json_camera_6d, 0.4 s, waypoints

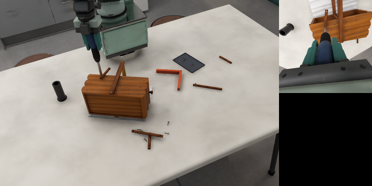R -182 -188 1066, 11 75 66, 98 4 -21, 34. Camera 920, -8 -71 -70
{"arm": {"position": [-0.182, -0.188, 1.066], "rotation": [0.187, -0.665, 0.723, 0.976, 0.044, -0.212], "gripper": 0.034}}

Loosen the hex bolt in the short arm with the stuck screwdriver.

{"arm": {"position": [-0.182, -0.181, 1.072], "rotation": [0.187, -0.681, 0.708, 0.974, 0.033, -0.225], "gripper": 0.000}}
